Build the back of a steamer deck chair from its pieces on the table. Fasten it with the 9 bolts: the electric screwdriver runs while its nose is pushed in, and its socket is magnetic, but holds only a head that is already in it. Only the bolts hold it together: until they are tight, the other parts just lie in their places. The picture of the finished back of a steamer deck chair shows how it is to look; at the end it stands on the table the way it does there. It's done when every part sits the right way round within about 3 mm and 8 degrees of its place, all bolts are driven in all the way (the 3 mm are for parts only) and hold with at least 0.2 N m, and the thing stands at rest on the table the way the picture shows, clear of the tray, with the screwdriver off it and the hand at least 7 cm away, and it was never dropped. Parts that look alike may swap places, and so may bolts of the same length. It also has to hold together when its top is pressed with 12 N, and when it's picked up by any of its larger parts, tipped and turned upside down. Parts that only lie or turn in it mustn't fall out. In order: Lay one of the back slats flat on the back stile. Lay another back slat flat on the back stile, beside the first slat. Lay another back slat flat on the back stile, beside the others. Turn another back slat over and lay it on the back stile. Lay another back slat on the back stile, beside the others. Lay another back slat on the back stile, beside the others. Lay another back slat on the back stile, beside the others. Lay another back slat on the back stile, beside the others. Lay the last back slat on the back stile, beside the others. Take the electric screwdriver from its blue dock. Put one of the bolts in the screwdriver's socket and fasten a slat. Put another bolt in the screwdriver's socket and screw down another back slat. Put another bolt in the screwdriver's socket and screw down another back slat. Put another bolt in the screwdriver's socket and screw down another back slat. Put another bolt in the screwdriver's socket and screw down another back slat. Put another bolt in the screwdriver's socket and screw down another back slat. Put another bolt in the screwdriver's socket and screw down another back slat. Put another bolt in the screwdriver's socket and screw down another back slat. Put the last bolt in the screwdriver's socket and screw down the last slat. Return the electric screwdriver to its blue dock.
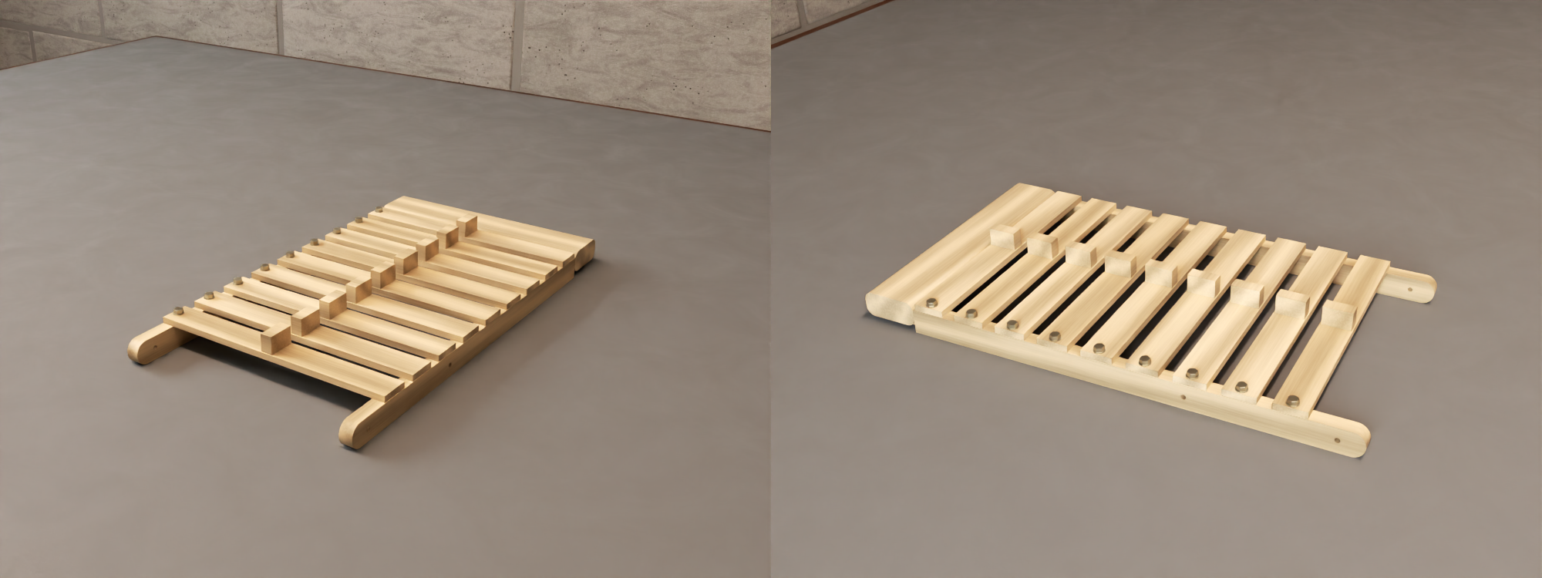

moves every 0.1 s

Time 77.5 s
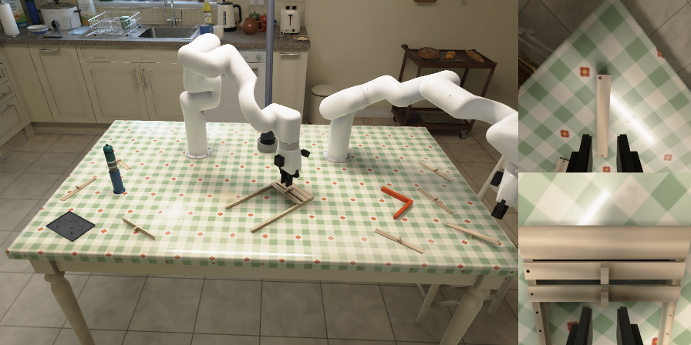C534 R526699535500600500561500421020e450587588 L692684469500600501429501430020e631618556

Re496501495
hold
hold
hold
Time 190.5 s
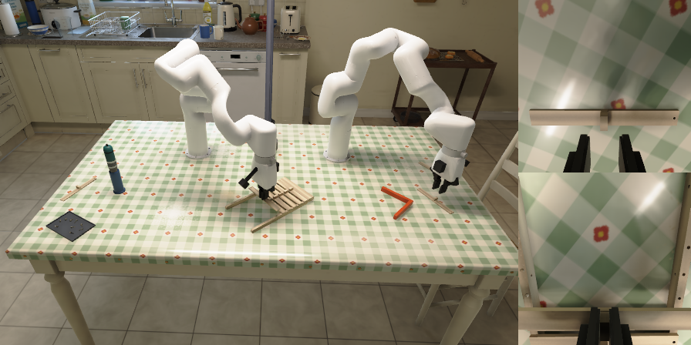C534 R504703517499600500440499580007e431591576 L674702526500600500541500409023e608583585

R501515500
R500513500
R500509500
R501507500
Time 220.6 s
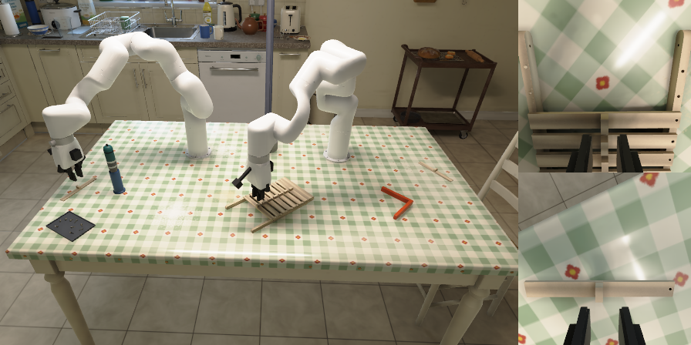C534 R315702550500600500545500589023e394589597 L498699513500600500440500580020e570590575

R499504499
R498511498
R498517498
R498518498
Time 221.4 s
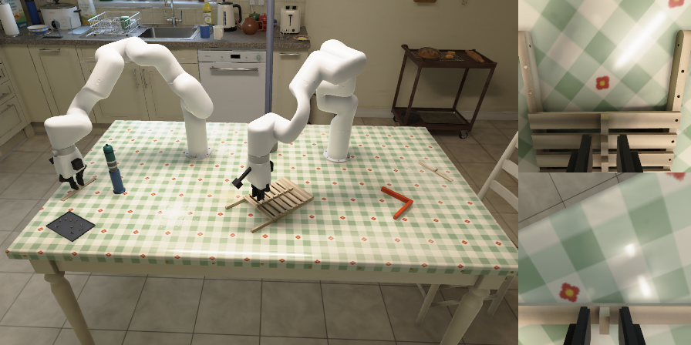C534 R314712549500600500544500590021e389593594 L498699513500600500440500580020e570590575

R500506500500500500477
hold
hold
hold
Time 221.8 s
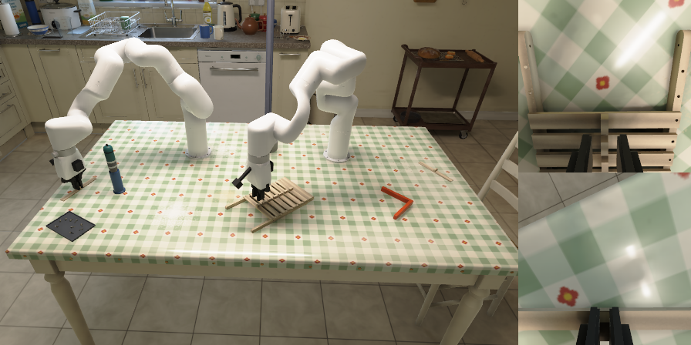C534 R314713549500600500544500590007e389594593 L498699513500600500440500580020e570590575

hold
hold
hold
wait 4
Re508501488
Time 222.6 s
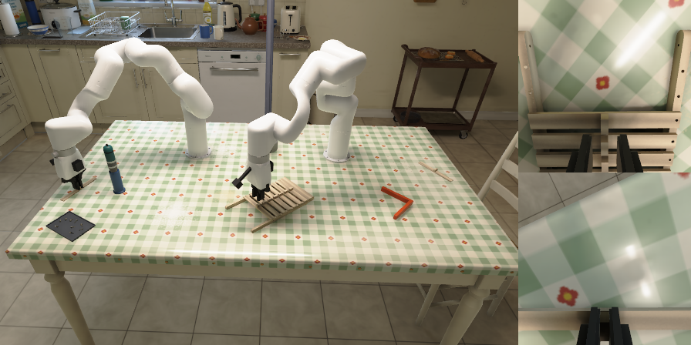C534 R314713549500600500544500590007e389593593 L498699513500600500440500580020e570590575

hold
hold
hold
hold
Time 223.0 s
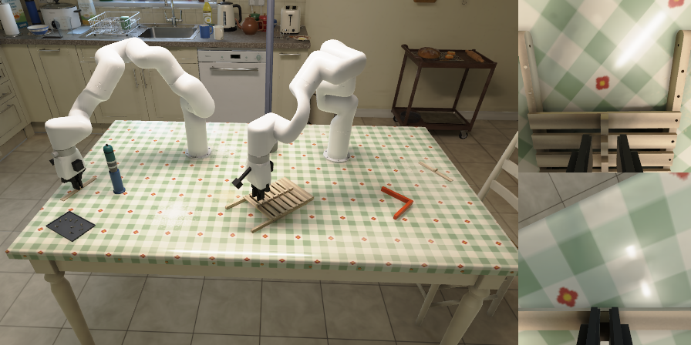C534 R314713549500600500544500590007e391594590 L498699513500600500440500580020e570590575

hold
hold
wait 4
R500495500 L506500502
R500489500 L513499505
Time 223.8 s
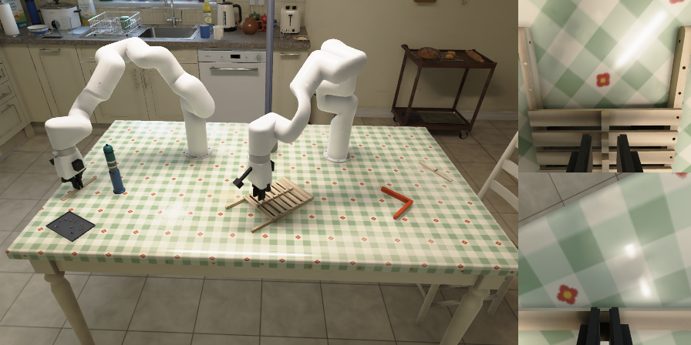C534 R314712549500600500544500590007e391593591 L500699514500600500440500580020e570589576

R500479499 L525499509500501500500
R502473497 L534499512
R505472490500499500500 L543500512500501500500
R510476483500497500500 L548500511
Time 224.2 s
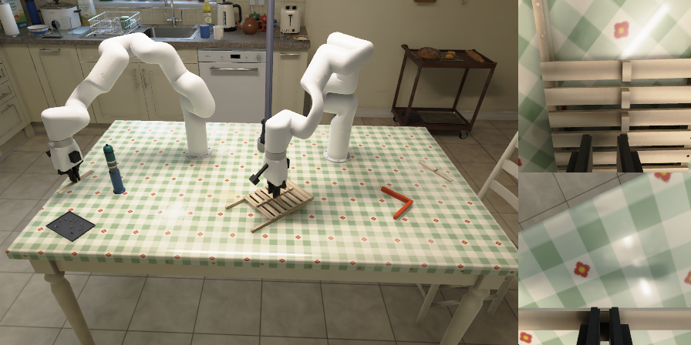C534 R315701546500600500543500590007e395590593 L516698518500600500441500581020e577584583

R517484473500496500500 L551499507500501500500
R521490465500495500500 L551499501500502500505
R527496459501494500500 L552498495
R528498459501494500500 L550498491501501499500
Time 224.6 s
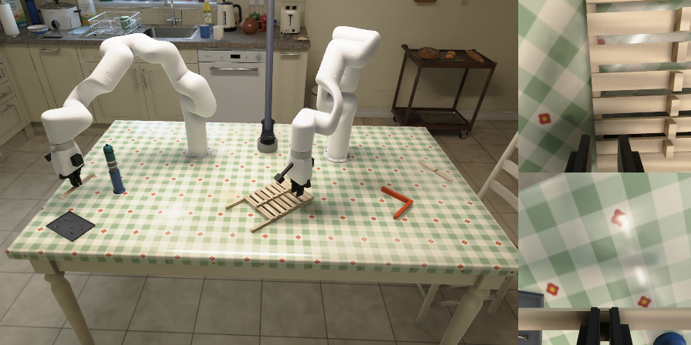C534 R325698531500600500536500593007e399589591 L538698517500600500443500582025e584580592

R529500459500494500500 L548498485
R530499458499493500500 L548499482500501500497
R530500457500493500500 L548500482500501500500
R527500456500494500500 L547499485
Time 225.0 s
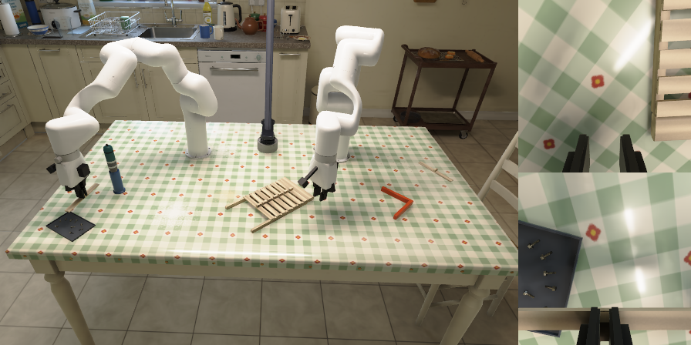C534 R337697512500600500527500596007e401591585 L558697510500600500444500583022e587579593

R528499456500494500500 L549499488500501499500
R528499458500494500500 L548499490
R531499460500493500500 L549500492500501500500
R535500463500492500500 L551500494
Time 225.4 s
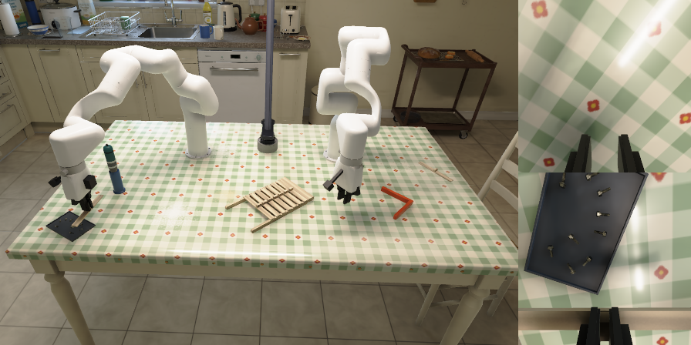C534 R350697494500600501518500598007e403595578 L579697506500600500445500584022e591579593

R538499468499492500500 L551499498500501500500
R541498471499492500500 L551498500
R544498475500492500500e508502494 L553499502
R546498479500492500500 L552499504500501500505
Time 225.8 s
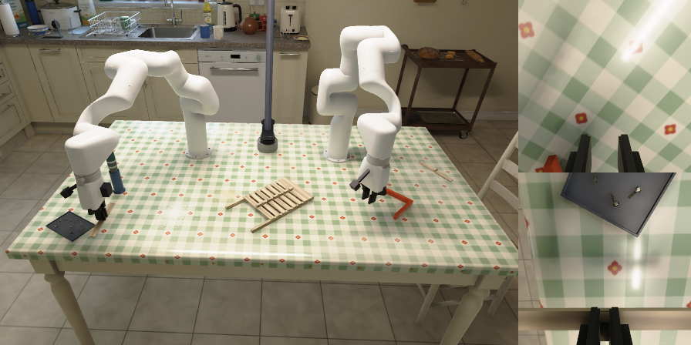C534 R367696482500600500506500600007e407597574 L601697505500600500446500584022e594579594

R547499485500492500500 L549499506
R550497488500491500500 L550499507
R550497489500491500500 L547500509500500499497
R549498490500491500500 L547500513500501499500
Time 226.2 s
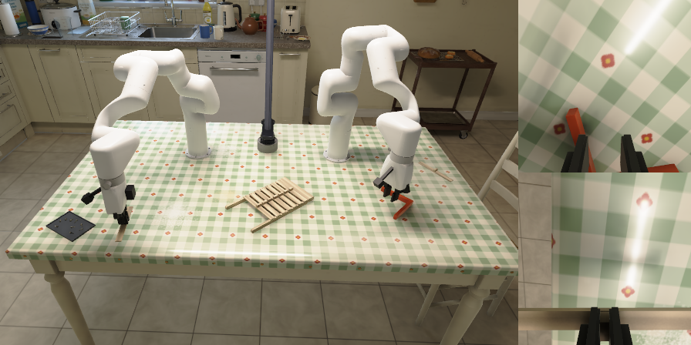C534 R388696476500600500493500600007e412595573 L622696509500600500447500585023e597579594

R550499490500491500500 L548500518
R550499490500491500500 L547499521
R550498492500491500500 L546499523
R549498495500491500500 L545499524500501500500
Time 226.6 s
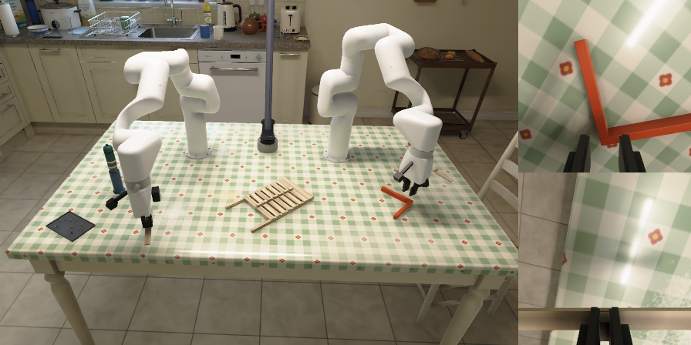C534 R409695472500600500479500598007e418595571 L642696517500600500448500585023e600579595

R551497498500491500500 L545499526
R550498503500492500500 L543499527
R548498508500492500500 L541499530
R550497512500492500500 L541499535
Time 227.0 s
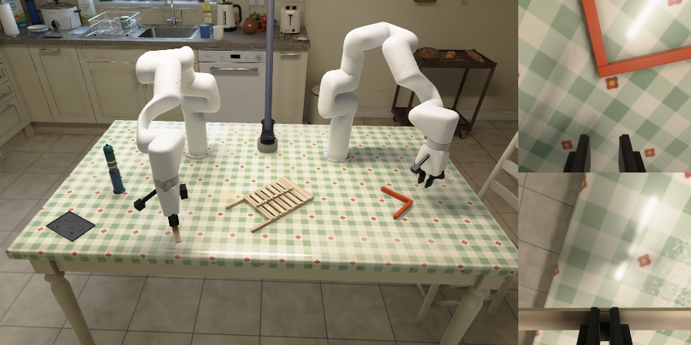C534 R431694474500600499467500594007e424594572 L661696530500600500448500586023e603579597

R549497516500493500500 L536498535500501500500
R544499521500493500500 L534499536
R543499524500493500500 L533499537500501499500
R544500527500493500500 L532500538
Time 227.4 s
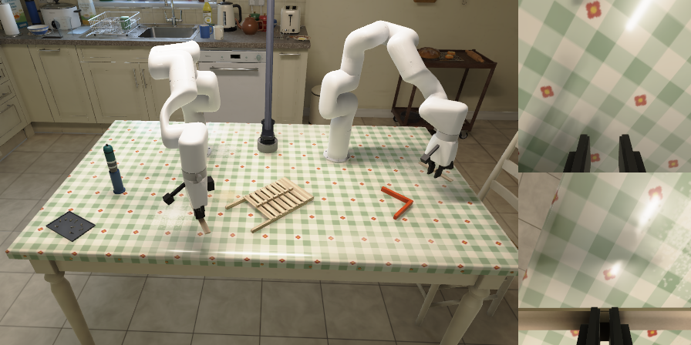C534 R451693482500600499457500590007e430590577 L676695545500600500450500586023e605578599

R544500529501494500500 L530500541500501500500
R544499529500494500500 L528500543
R544498528500493500500 L527498545500501500500
R542500527500494500500 L525499543500502500500
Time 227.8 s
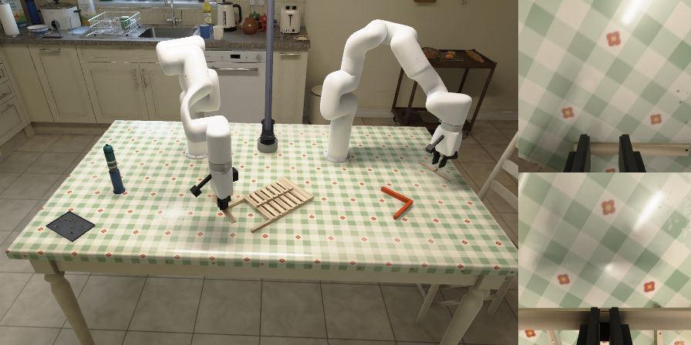C534 R469693494500600500449500586007e434586583 L688695563500600500452500587023e607579601

R544500529501494500500 L523502543
R543499528500494500500 L516506535501501500500
R538502527500494500500 L512511525
R531505523500495500500e503499503 L509514515
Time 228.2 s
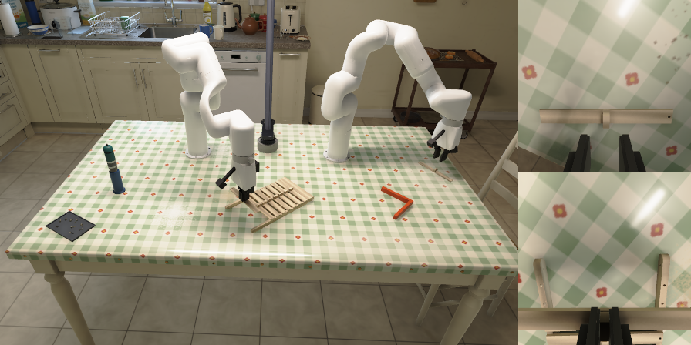C534 R487694506499600500442500581007e438585587 L695698576499600500452499588023e610579601

R522510517500496500500 L504514506500501499500
R514513510 L502510502
R506512504 L499506499
R502509500500500499500 L499502499
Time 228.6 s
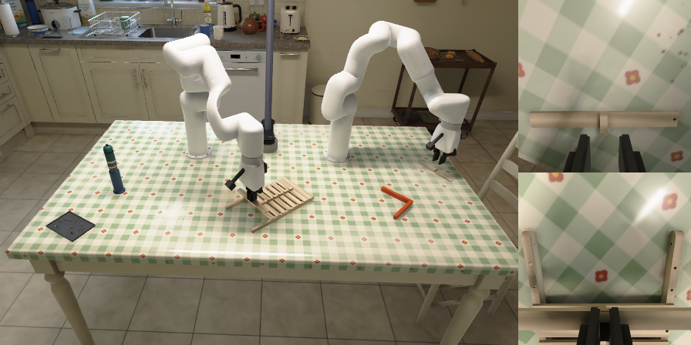C534 R493698509500600499440500580007e439586585 L696702577500600500453500588023e613580598

R500505500
hold
hold
hold
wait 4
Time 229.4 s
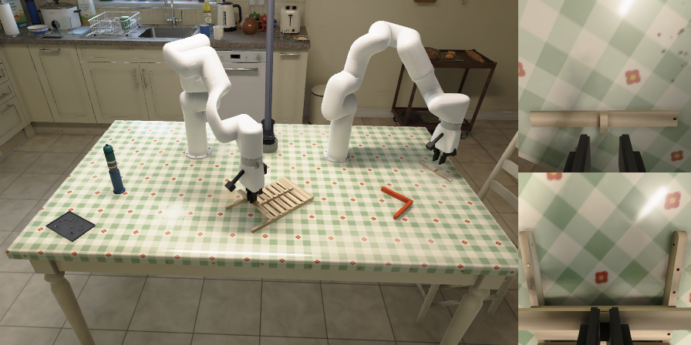C534 R493699509500600500440500580007e439586585 L696702577501600500453500588023e613580598

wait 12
R500505499
R501512499501500501500
R501517500
R501516500
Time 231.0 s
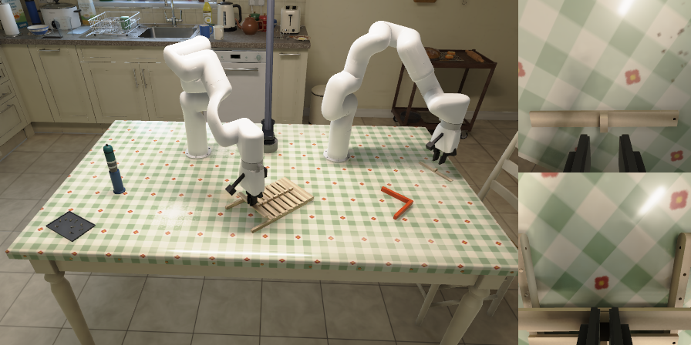C534 R493703509499600501440499580007e440588582 L696702577501600500453500588023e613580598

R500514500
R500511500
R501508500
R500506500
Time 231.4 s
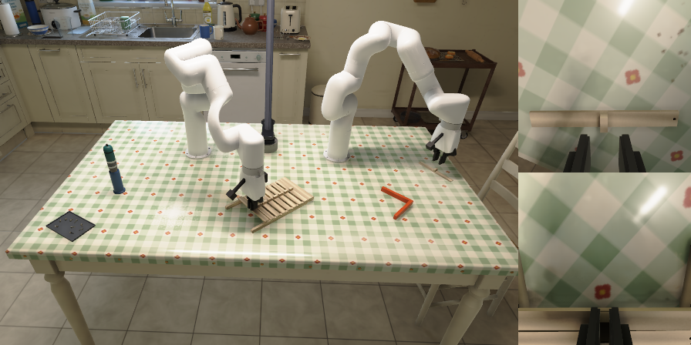C534 R493708509499600500440499580007e441590580 L696702577501600500453500588023e613580598

hold
hold
R500500500
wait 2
Re505499503
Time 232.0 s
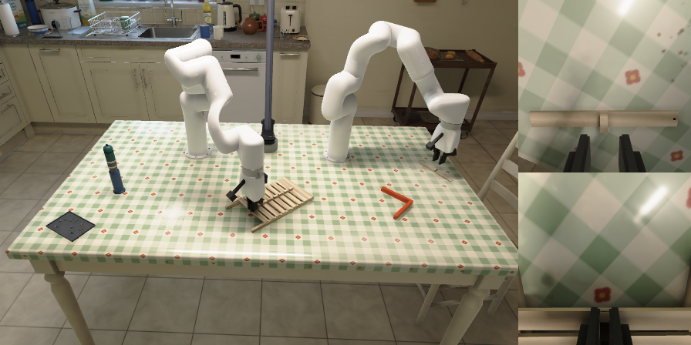C534 R493709509499600500440499580007e441590579 L696702577501600500453500588023e613580598

hold
hold
hold
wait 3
R500501500500500500514
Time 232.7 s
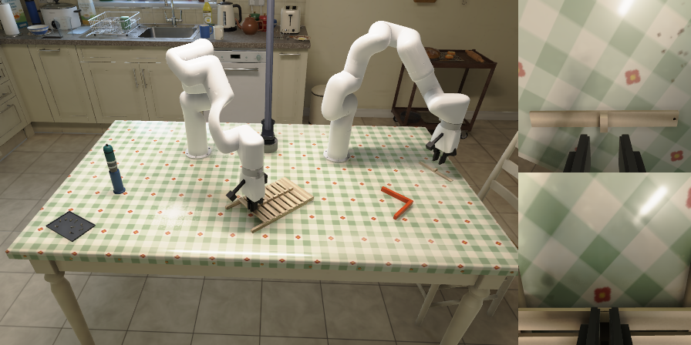C534 R493709509499600500440499580007e442590580 L696702577501600500453500588023e613580598

R500502500500500500513
hold
hold
hold
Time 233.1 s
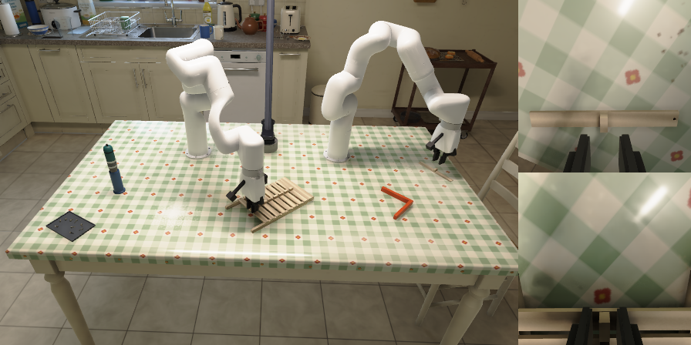C534 R493710509499600500440499580020e442590580 L696702577501600500453500588023e613580598

R500497500
R500493500
R500487500
R500483500
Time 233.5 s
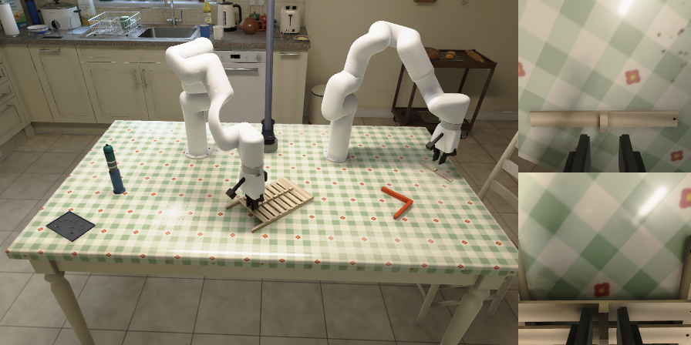C534 R493706509499600500440499580020e442589581 L696702577501600500453500588023e613580598

R500481499
R501483500
R500488500
R500493500
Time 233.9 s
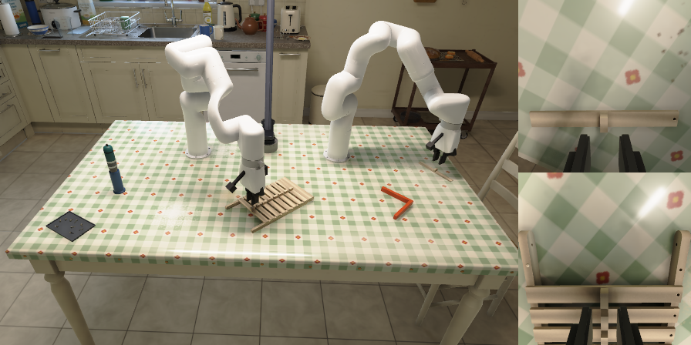C534 R493699509499600500439500580020e441587585 L696702577501600500453500588023e613580598

R499496499
R500499500
hold
hold
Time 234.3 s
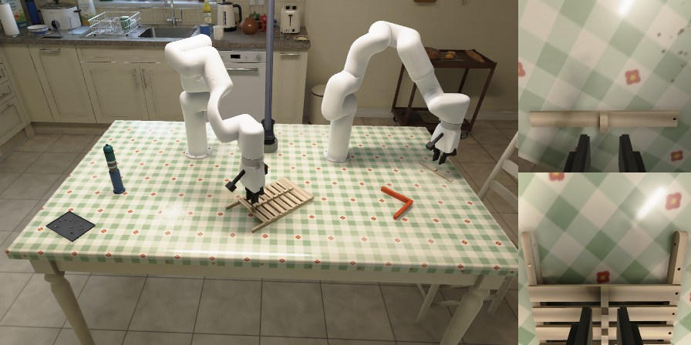C534 R493699509499600500440499580020e441586585 L696702577501600500453500588023e613580598

Re506499504
hold
hold
R499500500
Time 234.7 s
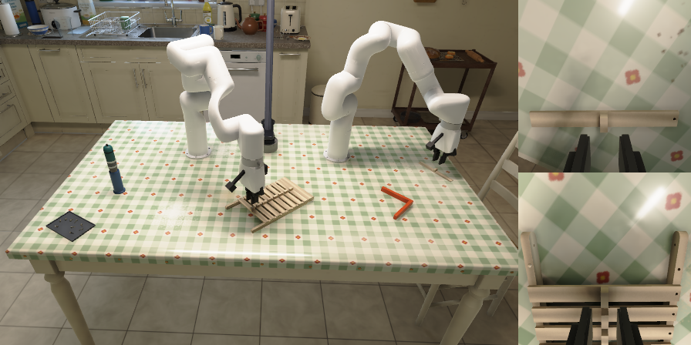C534 R493699509499600500440499580020e442586586 L696702577501600500453500588023e613580598

hold
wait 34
L500505500
L501513500500499501500
L500519500
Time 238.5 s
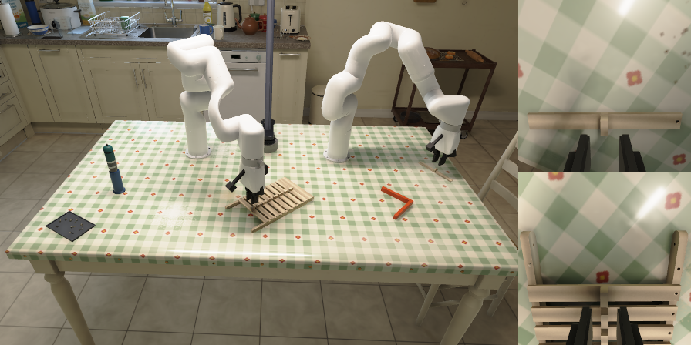C534 R493699509499600500440499580020e442586586 L696704577500600500452500588023e614581597

L501518500
L501516500
L500513500500500500495
L500511500
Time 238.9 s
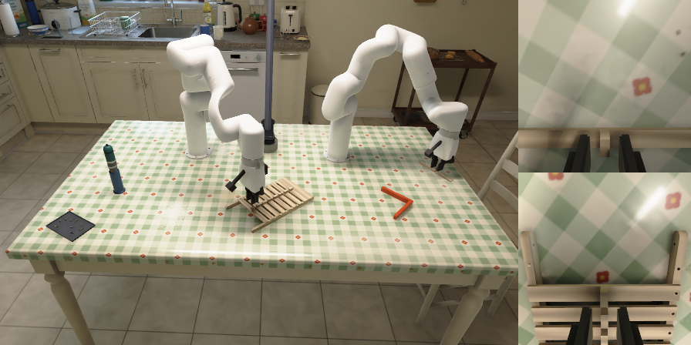C534 R493699509499600500440499580020e442586586 L696711577499600500452499588023e619583593

L500508500500500500477
L500505500
hold
hold
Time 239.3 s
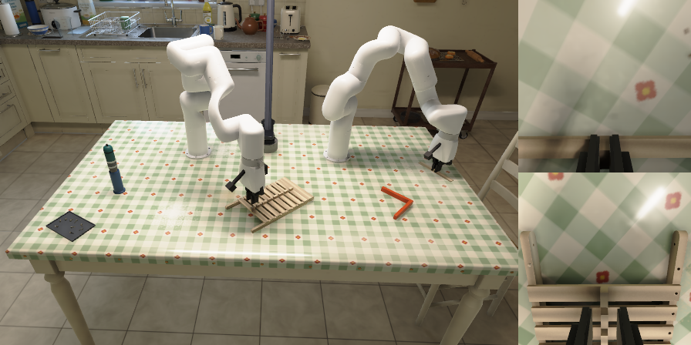C534 R493699509499600500440499580020e442586586 L697713577499600500452499588007e620584592

hold
hold
hold
hold
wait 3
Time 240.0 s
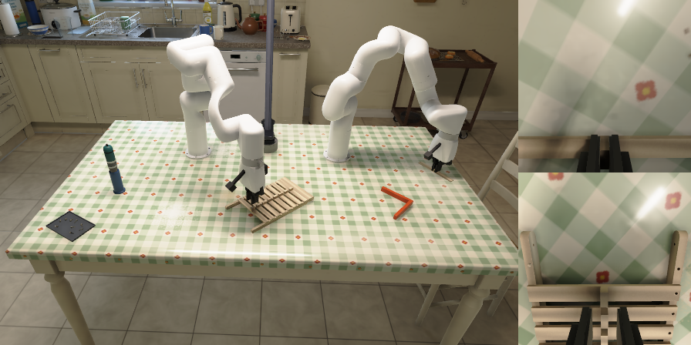C534 R493699509499600500440499580020e442586586 L697713577499600500452499588006e620584592

Le501499506
hold
hold
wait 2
R499497500 L500497500
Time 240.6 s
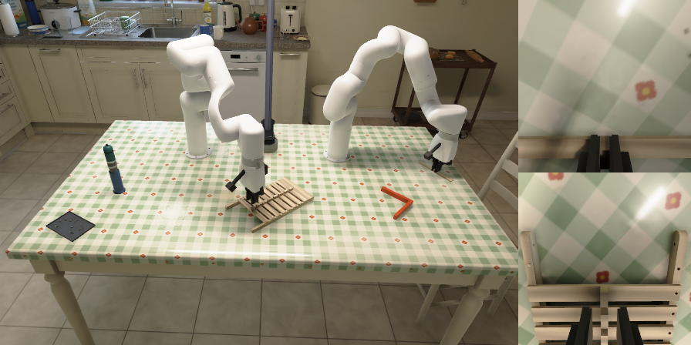C534 R493699509499600500440499580020e442586586 L697713577499600500452499588006e620584593

R497492501 L500492500
R489488503 L500482500
R480487506 L499474500
R469489509 L497471494500500499500
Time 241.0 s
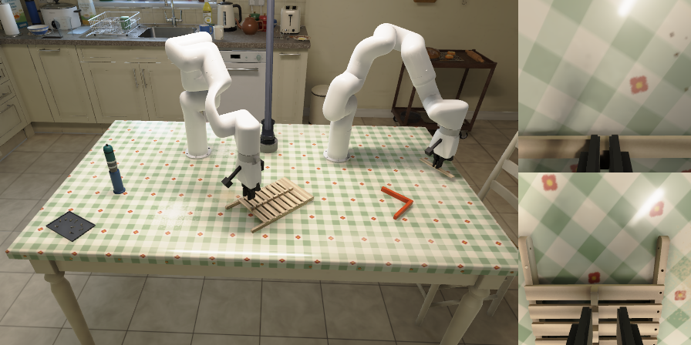C534 R488695510499600500439499580020e440584590 L696707577500600500452500588006e616582597

R461492511 L493474486
R454497513500500500500 L486481475500499500500
R453497513 L482488467
R452496514 L477494458500499501500
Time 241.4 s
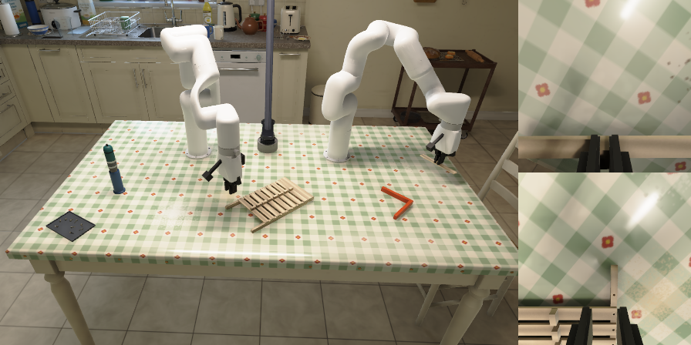C534 R470692516500600500439500580020e434579601 L691698568500600500451500587006e609579601

R453496514 L477496455500499500500
R453495513 L474498455500499500500
R452495513 L472499455500499500500
R455497513 L470499458
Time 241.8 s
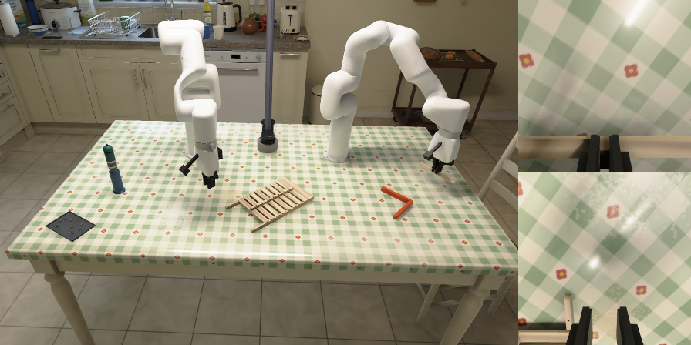C534 R450690522500600500439500580020e430577612 L680697549500600500450500586006e607579599

R459498512 L468499460
R467498509 L465499461499499500500
R478499506 L463500463
R490500503 L464500466500499500500
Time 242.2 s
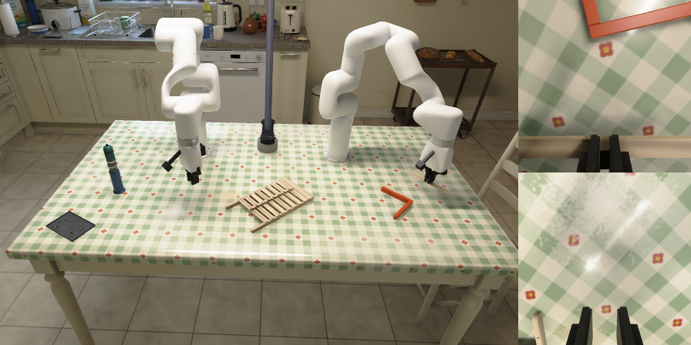C534 R436690526500600500439500580020e429577618 L665697533500600500448500586006e604579597

R496499501500500500500 L461501466
L460500470
L458499473
L457498476500499500500
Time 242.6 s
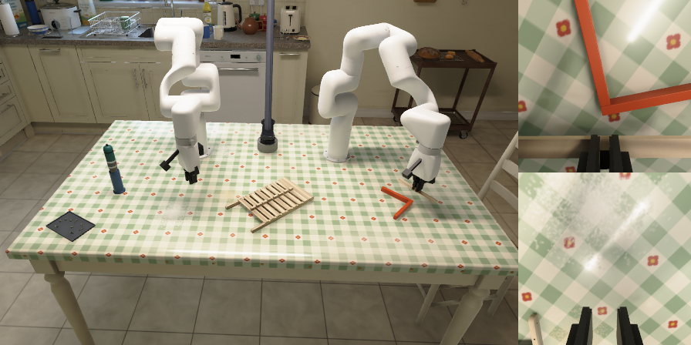C534 R435689527500600500439500580020e429577619 L647697520501600500448500586006e601579596

L454500477
L453499477
L453499479
L455498482500499500500
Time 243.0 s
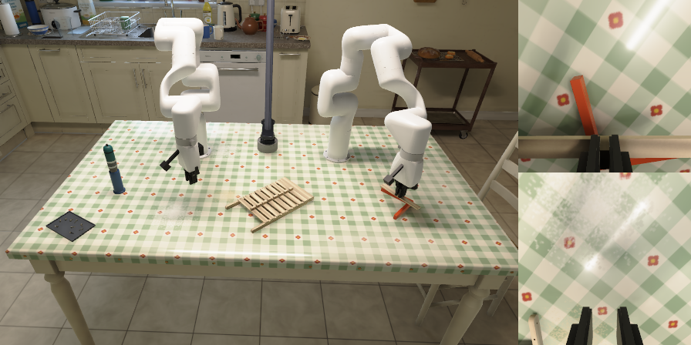C534 R435689527500600500439500580020e429577619 L628696511501600500447500585006e598578595

L453498485
L453498488
L449498488499500501500
L449500491
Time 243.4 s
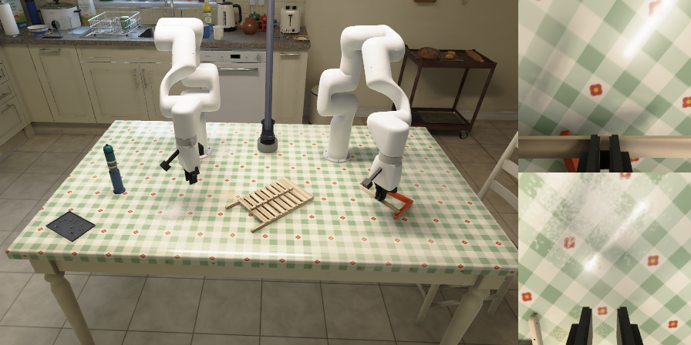C534 R435689527500600500439500580020e429577619 L606696506500600500446500584006e595578594

L450502493500499500500
L449502496500499500500
L449499498
L450498502
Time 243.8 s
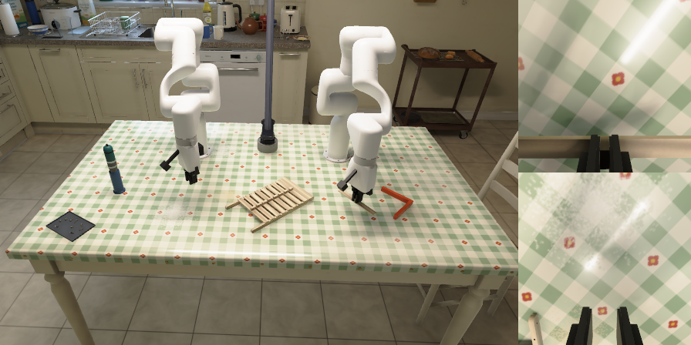C534 R435689527500600500439500580020e429577619 L585696504501600500445500584006e592579593

L449498506500499500500
L450498510
L452498511
L452499512500499501500
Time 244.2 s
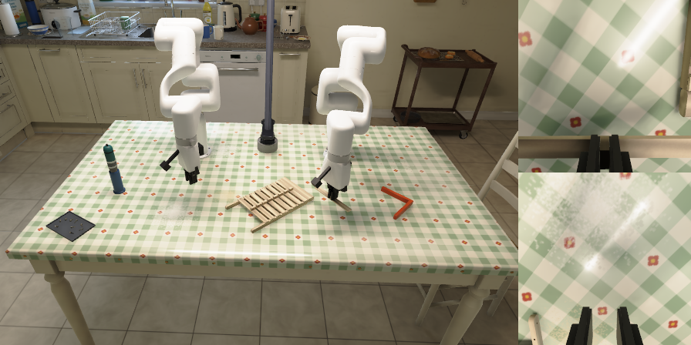C534 R435689527500600500439500580020e429577619 L563695508501600500444501583006e589578594

L454499514
L453498515500499500500
L449497516500499500500
L450497513
